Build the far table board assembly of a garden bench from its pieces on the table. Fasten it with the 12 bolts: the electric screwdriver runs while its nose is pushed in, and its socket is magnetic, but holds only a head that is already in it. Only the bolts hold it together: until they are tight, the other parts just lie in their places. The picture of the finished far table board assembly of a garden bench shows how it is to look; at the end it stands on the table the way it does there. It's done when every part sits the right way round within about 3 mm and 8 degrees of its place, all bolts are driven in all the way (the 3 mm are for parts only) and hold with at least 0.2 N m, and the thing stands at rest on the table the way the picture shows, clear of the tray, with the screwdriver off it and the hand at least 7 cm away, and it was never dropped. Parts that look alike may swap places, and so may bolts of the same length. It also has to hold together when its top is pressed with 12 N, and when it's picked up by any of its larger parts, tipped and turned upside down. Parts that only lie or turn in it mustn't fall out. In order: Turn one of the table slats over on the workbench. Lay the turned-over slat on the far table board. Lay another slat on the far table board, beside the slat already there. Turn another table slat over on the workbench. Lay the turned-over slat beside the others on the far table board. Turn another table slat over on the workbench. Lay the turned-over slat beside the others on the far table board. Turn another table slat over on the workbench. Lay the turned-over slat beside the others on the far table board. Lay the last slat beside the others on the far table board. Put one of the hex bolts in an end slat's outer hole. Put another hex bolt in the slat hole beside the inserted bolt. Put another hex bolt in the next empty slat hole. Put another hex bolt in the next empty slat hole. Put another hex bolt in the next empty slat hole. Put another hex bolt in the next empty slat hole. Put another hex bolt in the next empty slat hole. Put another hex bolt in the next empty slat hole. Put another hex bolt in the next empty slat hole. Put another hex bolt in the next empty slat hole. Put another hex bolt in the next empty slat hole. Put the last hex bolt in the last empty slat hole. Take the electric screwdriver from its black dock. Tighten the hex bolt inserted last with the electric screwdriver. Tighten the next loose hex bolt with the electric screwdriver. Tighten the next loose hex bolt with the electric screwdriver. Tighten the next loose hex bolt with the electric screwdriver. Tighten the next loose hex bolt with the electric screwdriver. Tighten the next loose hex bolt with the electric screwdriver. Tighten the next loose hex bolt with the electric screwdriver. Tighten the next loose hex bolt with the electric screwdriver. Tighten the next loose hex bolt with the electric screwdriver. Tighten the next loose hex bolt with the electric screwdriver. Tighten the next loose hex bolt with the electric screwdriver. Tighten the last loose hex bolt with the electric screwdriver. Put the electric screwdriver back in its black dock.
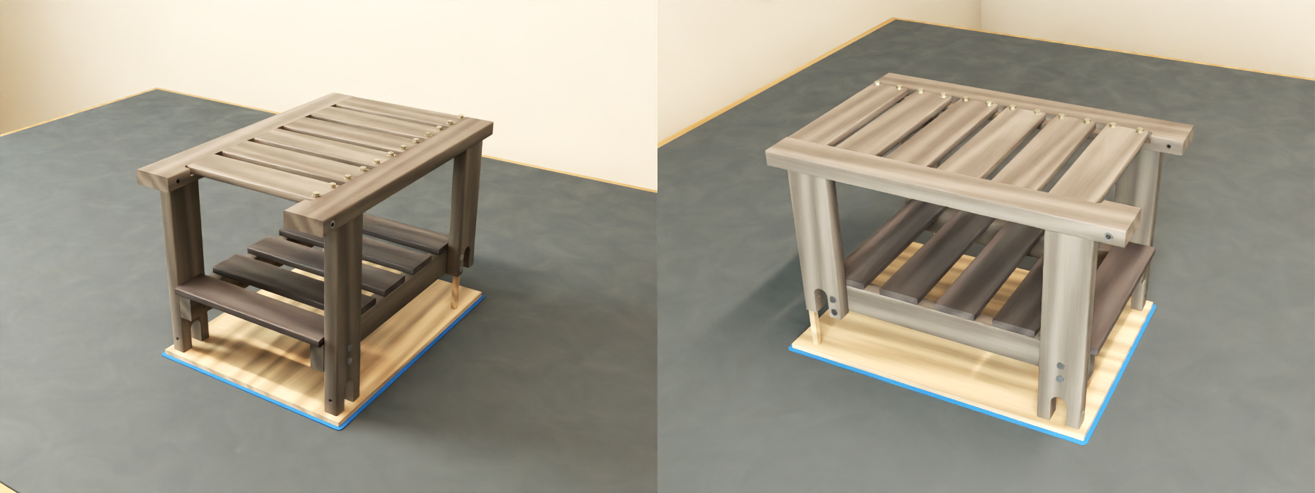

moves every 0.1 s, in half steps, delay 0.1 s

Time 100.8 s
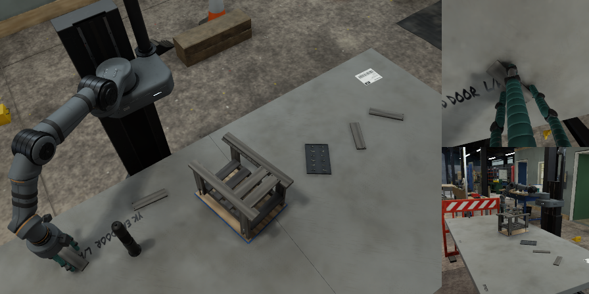C553 R338807362500600500451500413072e354692401

hold
R500500500500500500474
hold
hold
hold
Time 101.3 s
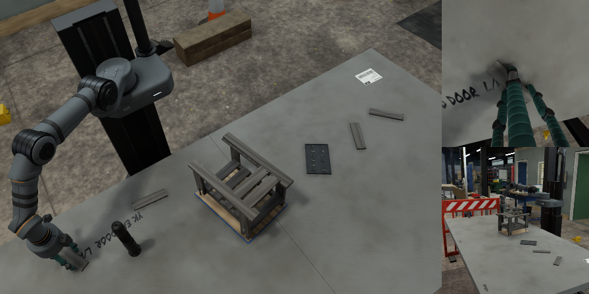C553 R338808362500600500451500413056e354692401

hold
hold
hold
hold
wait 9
R502490501
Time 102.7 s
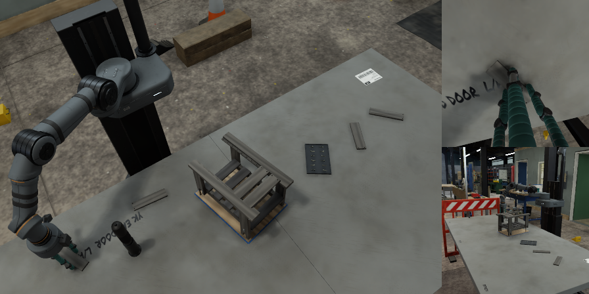C553 R338808362500600500451500413054e354692401

R504470501500502500500
R512446504500504500500
R521422509503506500500
R527408511503508500500
R530402513503512500500
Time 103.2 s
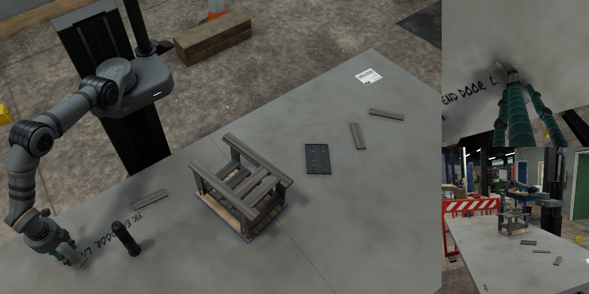C553 R341794363500600500448499415054e358678404

R533402513501512498500
R536402513501512498500
R536402513503512500500
R536402513503512500500e542446537
R539404515503514500500
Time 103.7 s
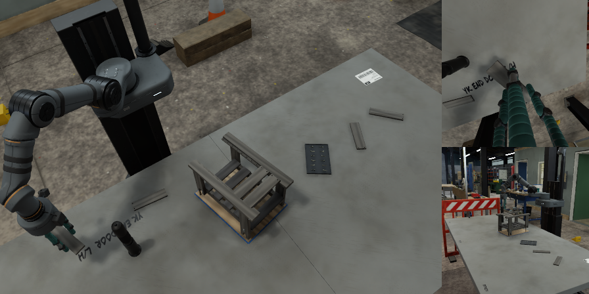C553 R350768366500600499439499421054e368659414

R545406517502514501500
R553412520502518501500
R564422522503522500500
R574434525501526498500
R584446529500528500500
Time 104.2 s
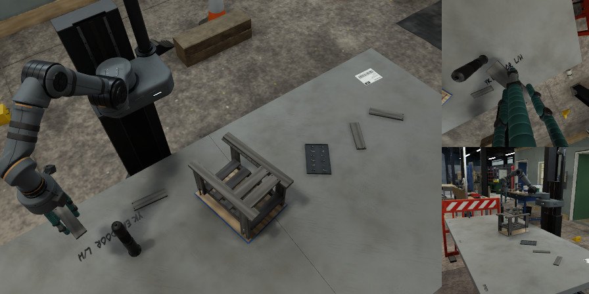C553 R364744371500600499426499433054e381647426

R590462534502530501500
R594476535503532500500
R598488533501534498500
R598494533500534500500
R599498536500532500500
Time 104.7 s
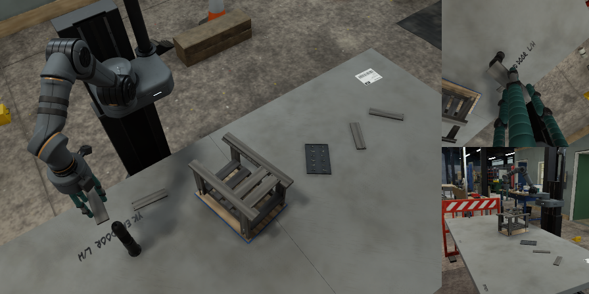C553 R389737380499600499409499457054e397641437

R600500534500532500500
R600502534500534500500
R600502534498534499500
R599502536498534499500
R599504536498534499500
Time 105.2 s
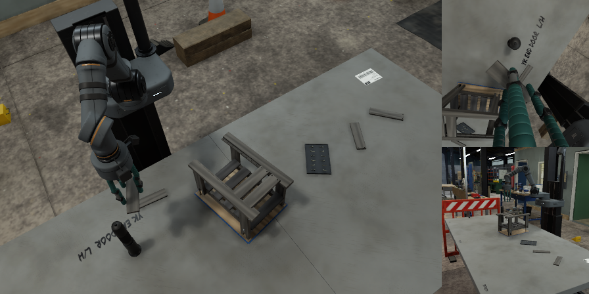C553 R416737390498600498401498487054e413639445

R600508534498534499500
R600510534500534497500
R599510536500534497500
R599512536498532499500
R597512535498532499500
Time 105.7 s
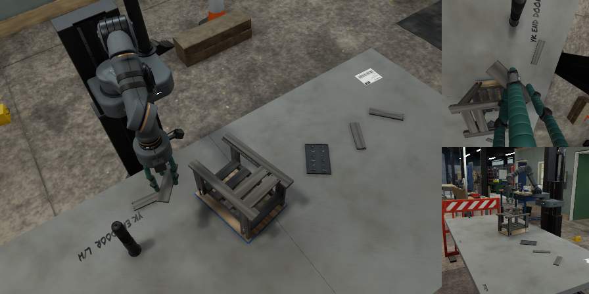C553 R443739400498600498402498520054e427640451

R597514535498534499500
R596516533498534499500
R596516533498532499500
R596516533498532499500
R594518535497534498500
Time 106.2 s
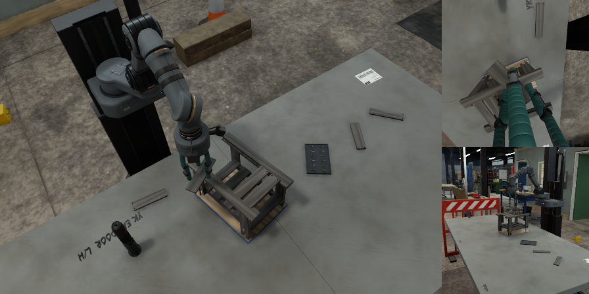C553 R469743409497600498413498549054e443645455

R593522534497532498500
R590524531498530499500
R576524526498526499500
R552526518498518499500
R525520510500510497500
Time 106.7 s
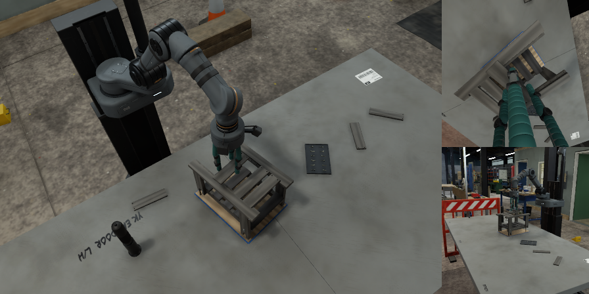C553 R491750417496600497429499571054e457653457

R509508502500504497500
hold
hold
hold
hold
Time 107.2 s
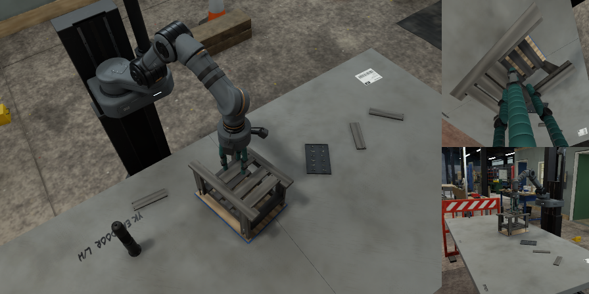C553 R494751418497600497431500573054e457653457

hold
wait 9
R500504500
R499512502
R499518502
R500518500
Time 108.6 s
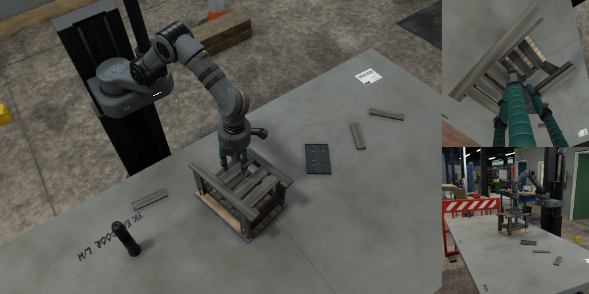C553 R493754418497600497431500573054e458654457

R501514498
R503510500
R502508501
R502504504
R504502505
